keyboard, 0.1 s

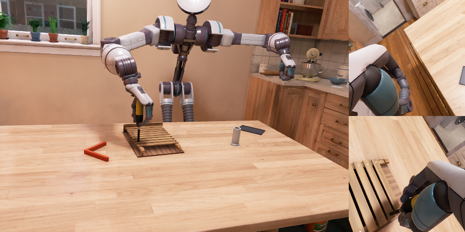R -133 398 1207, -15 99 1, 83 13 -55, 21, tips 22 39 152, 33 79 154, 9 81 154. L 718 234 1730, 0 100 0, -29 0 96, 0, tips 24 -50 133, 28 -64 135, 9 -54 88. Base. Camera 539, 2 29 96, 100 -8 0

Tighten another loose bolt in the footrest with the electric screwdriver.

R> x15
